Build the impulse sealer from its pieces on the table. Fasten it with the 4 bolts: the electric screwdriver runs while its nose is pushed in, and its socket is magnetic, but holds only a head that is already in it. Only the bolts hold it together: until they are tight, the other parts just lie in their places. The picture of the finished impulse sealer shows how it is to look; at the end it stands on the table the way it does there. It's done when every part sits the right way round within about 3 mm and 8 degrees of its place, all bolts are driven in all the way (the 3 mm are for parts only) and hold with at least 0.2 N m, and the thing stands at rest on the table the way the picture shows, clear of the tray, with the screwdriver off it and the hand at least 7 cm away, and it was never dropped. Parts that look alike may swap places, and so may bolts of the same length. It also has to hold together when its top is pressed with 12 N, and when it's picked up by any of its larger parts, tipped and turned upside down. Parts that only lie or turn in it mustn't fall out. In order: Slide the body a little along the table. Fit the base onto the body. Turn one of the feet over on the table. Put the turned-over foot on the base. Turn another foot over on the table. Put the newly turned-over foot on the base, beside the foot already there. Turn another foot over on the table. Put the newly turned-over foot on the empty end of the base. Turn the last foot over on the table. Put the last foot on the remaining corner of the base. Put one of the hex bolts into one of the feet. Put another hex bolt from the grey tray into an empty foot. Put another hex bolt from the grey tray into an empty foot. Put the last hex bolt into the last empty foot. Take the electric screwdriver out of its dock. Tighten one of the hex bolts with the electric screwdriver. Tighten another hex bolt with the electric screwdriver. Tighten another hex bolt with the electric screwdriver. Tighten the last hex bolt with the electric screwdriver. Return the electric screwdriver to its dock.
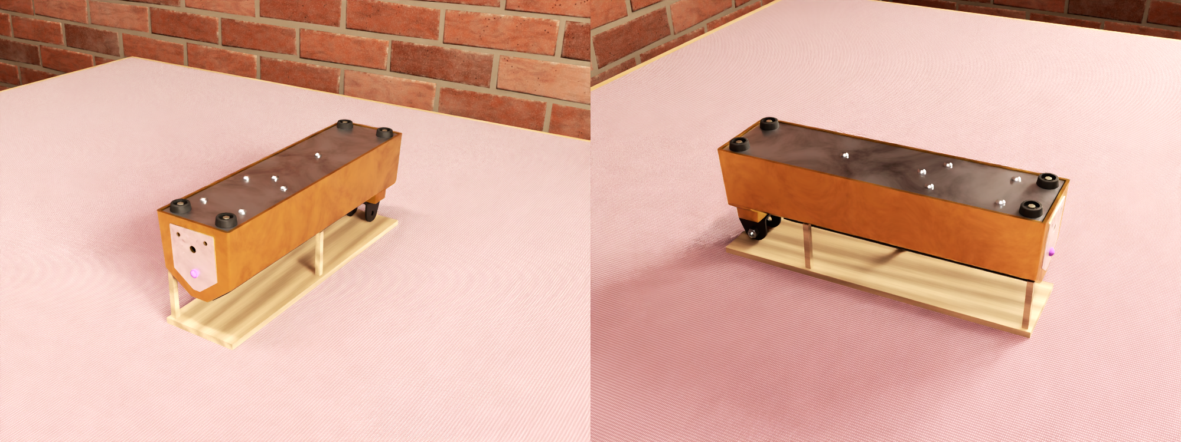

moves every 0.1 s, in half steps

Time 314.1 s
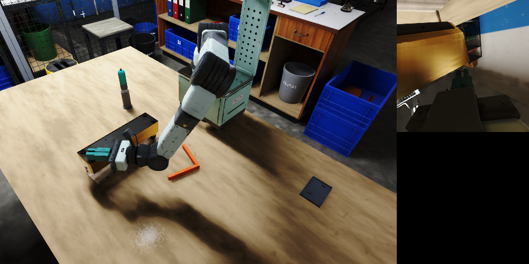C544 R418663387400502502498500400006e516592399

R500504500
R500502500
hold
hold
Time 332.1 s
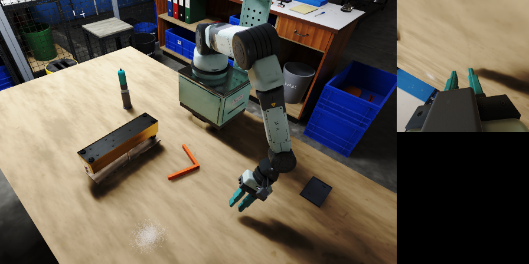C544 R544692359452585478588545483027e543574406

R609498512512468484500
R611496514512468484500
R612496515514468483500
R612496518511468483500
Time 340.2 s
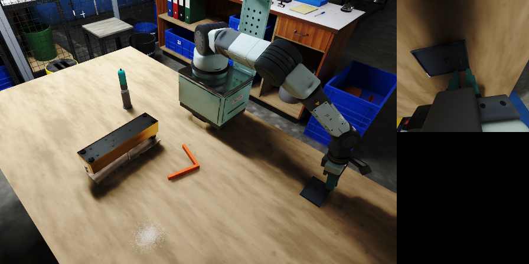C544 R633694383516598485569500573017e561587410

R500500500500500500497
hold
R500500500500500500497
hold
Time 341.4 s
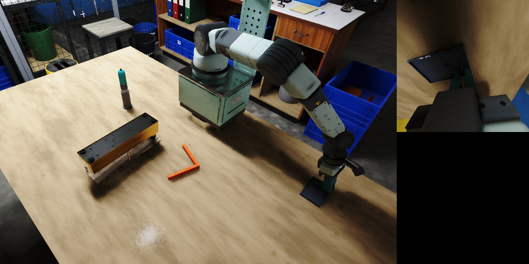C544 R632698383518596480575500567011e563587411

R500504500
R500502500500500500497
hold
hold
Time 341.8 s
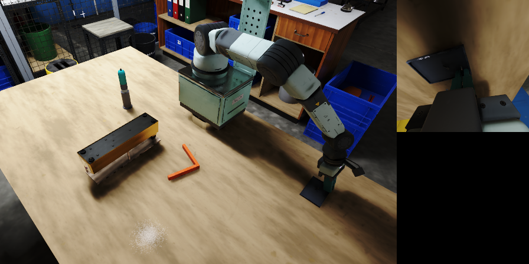C544 R632698383518596480574500567007e563587411

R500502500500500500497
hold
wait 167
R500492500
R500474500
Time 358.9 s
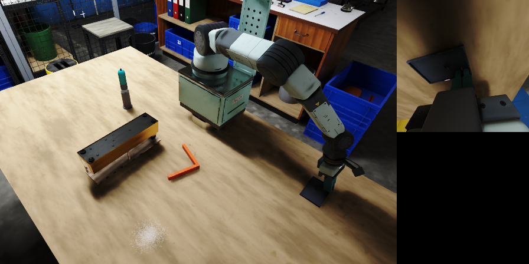C544 R632698383518596480575500567006e563586411

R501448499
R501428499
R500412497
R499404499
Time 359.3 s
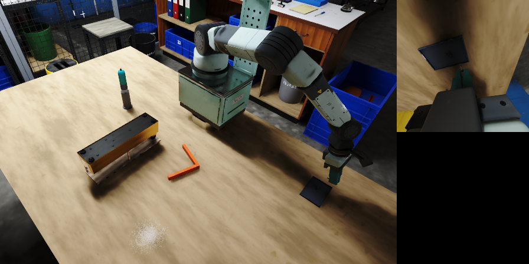C544 R632683382518596480575500567006e559577412

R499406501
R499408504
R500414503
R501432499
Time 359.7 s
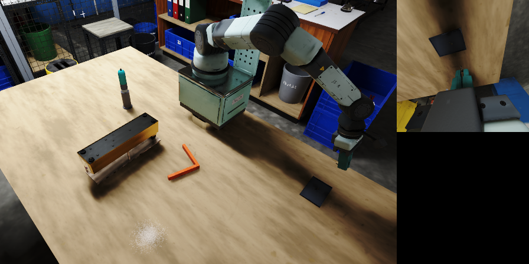C544 R632664383518596480574500567006e554565414

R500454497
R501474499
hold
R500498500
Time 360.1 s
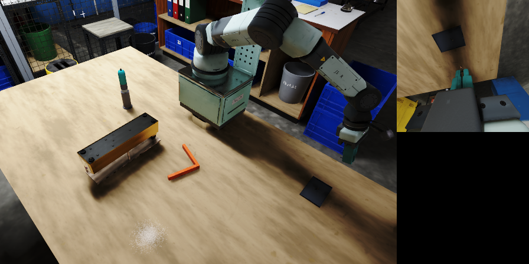C544 R632657383518596480575500567006e553562415

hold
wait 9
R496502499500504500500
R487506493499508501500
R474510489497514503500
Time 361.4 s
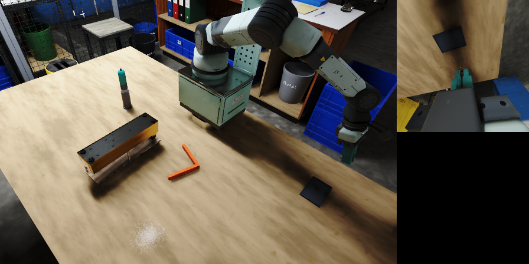C544 R631658382517596479576501564006e552562415

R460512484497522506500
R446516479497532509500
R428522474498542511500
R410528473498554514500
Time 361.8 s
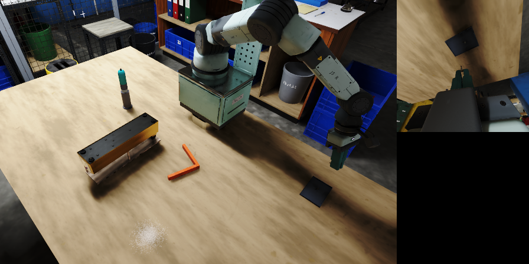C544 R620662378506596474589506546006e552559417

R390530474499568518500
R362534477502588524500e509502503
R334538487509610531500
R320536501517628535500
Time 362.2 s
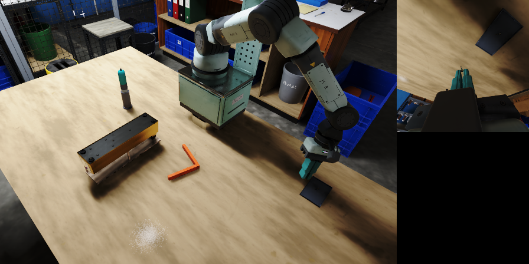C544 R596668373480596479598519496006e552560416

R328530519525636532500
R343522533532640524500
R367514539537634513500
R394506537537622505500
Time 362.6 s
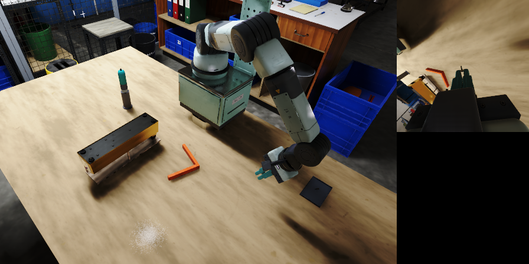C544 R558674379467587536538547420006e538570407

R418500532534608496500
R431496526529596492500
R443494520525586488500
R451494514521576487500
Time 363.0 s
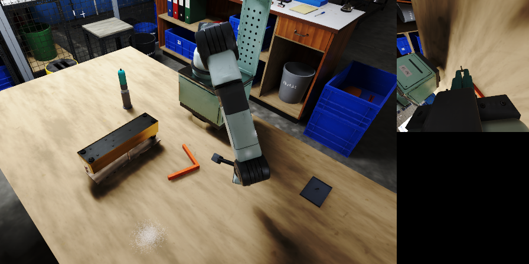C544 R542673385510576564481565426006e514573403

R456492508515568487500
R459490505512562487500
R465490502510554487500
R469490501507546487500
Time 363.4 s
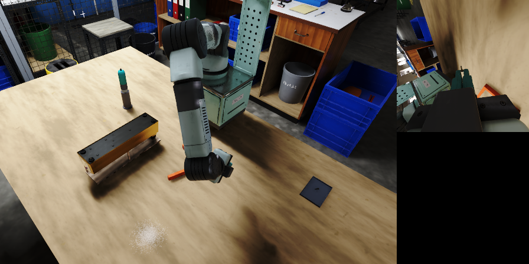C544 R534671386545568558458574447006e495573407

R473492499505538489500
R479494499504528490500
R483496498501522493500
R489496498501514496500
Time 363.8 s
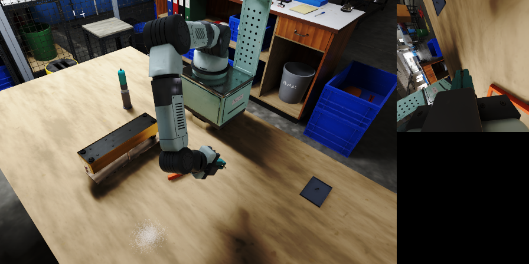C544 R529670386561562548453578458006e484572411

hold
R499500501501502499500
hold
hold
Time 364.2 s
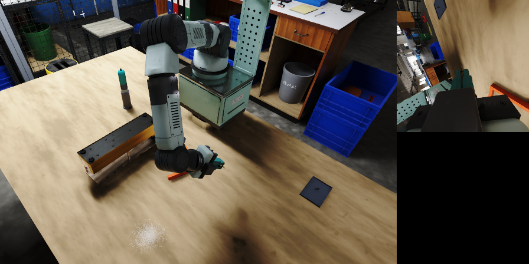C544 R528670386565561546453579461006e482572412

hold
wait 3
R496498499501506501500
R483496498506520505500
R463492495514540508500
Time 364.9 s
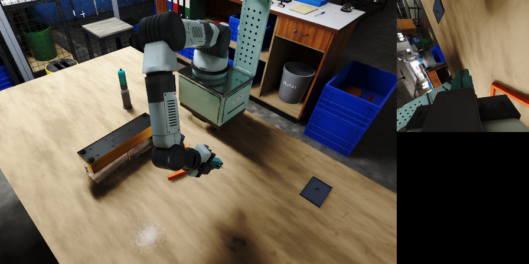C544 R526669386567561541447579469006e481571413

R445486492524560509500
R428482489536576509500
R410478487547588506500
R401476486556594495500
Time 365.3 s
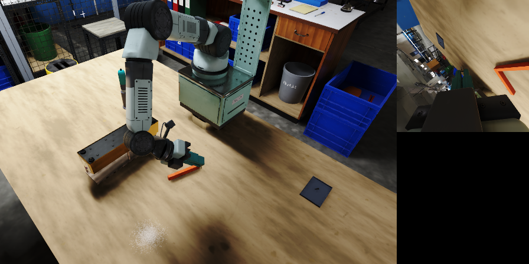C544 R510665383581557515441577525006e472566421

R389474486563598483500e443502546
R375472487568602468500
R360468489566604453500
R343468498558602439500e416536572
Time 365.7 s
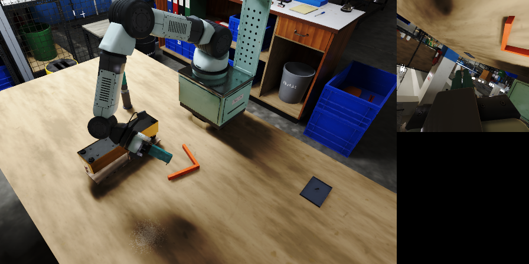C544 R482658381589536472504555584006e458569433

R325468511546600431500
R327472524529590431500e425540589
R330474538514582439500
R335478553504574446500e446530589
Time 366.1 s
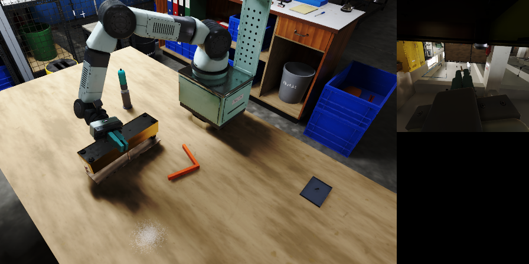C544 R450653385570511429568523570006e441576451

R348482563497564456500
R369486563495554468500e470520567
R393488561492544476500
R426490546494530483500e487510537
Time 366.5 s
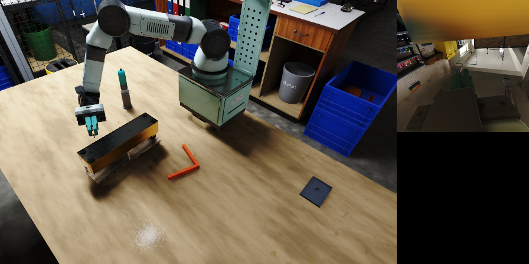C544 R419649400534493406594502534006e434581466

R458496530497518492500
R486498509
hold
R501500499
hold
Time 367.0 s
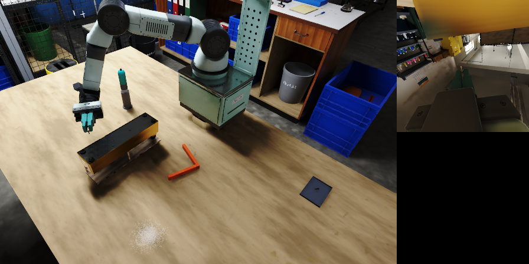C544 R416649402529492405596500529006e433581469

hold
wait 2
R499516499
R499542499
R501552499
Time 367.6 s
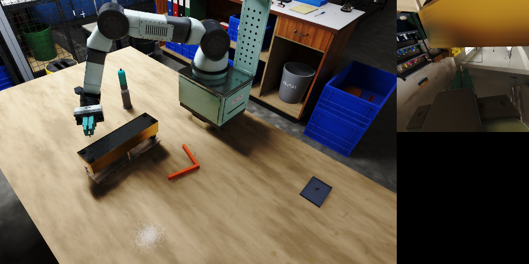C544 R416655402529492405596500529006e433585469

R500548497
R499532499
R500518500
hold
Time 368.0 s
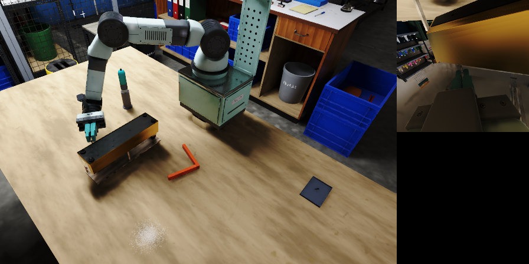C544 R416661402529492405596500529006e431592469

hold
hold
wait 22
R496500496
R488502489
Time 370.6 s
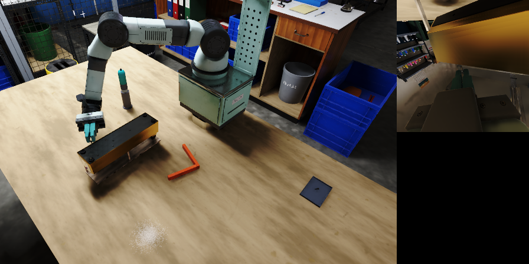C544 R415661401529492405596500529006e431592469

R480504481
R475506474
R475506474
R478506479
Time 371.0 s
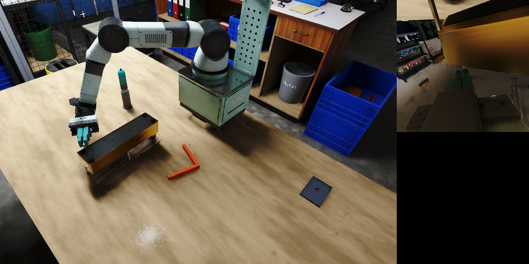C544 R411662396529492405596500529006e431596467

R485510486
R493510493
R499510499
hold
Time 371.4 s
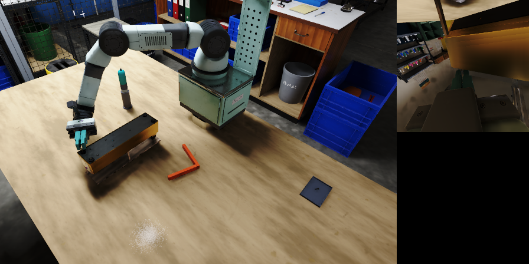C544 R409664395529492405596500529006e431599466

hold
R500500500
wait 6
R500502500
hold
hold
hold
R500502500
hold
hold
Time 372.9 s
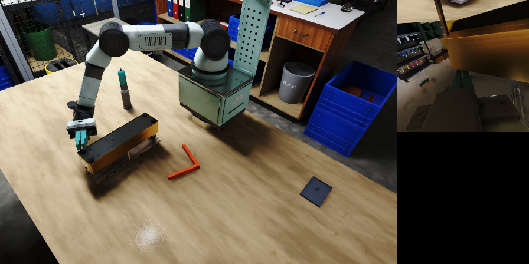C544 R409664395529492405596500529006e431599466

R499502499
R500502497
R501502499
hold
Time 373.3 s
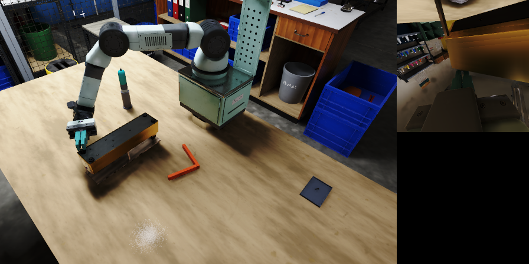C544 R409664395529492405596500529006e431600466

R503500500
R501500501
hold
R499502501
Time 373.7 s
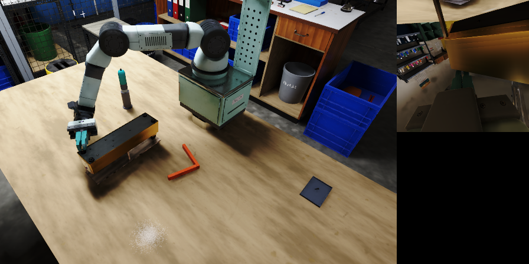C544 R409664395529492405596500529006e431599466

hold
R497500500
R499500499
R500502497
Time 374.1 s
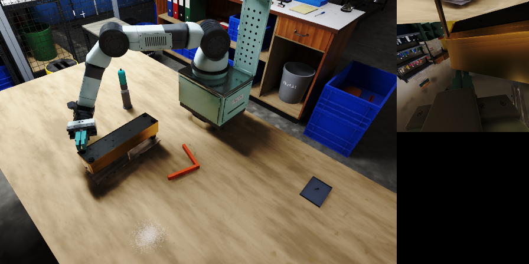C544 R409665395529492405596500529006e431600466

hold
hold
R501502501
hold
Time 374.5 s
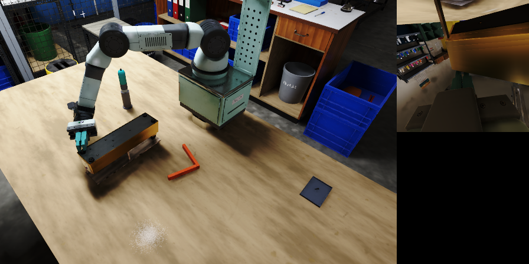C544 R409665395529492405596500529006e431600466

hold
hold
hold
hold
hold
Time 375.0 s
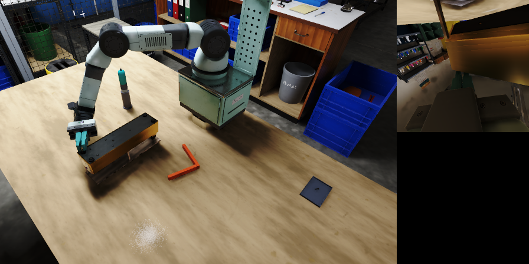C544 R409665395529492405596500529006e431600466

Re484514575
hold
hold
hold
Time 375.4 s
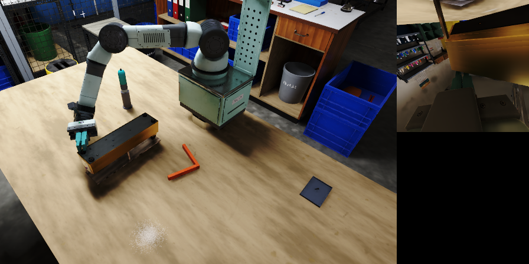C544 R409665395529492405596500529006e429602475

hold
hold
hold
hold
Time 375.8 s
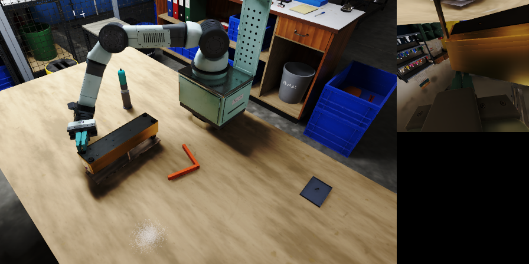C544 R409665395529492405596500529006e429602476

hold
R499502499
hold
hold
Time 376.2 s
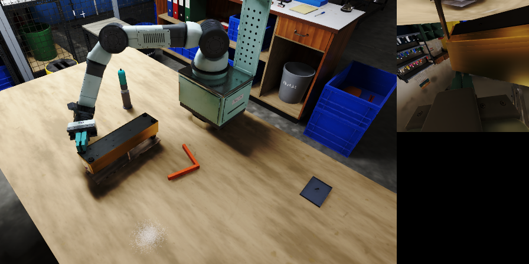C544 R409665394529492405596500529006e429602475

hold
R500502500
hold
hold
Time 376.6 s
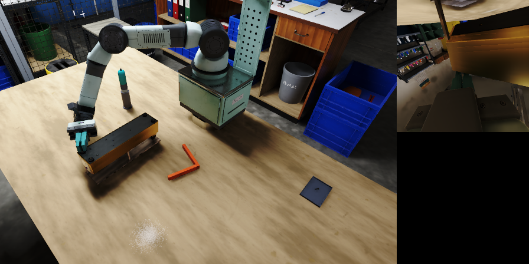C544 R409665394529492405596500529006e429602475

hold
hold
hold
Re498508520
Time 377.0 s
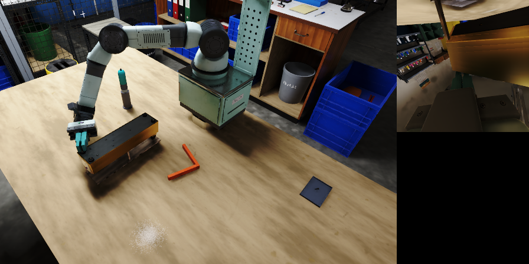C544 R409665394529492405596500529006e429602475

hold
hold
R500500500
hold
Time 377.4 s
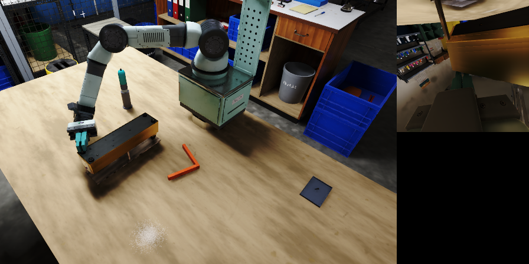C544 R409665394529492405596500529006e429603478

hold
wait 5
R500498500
hold
hold
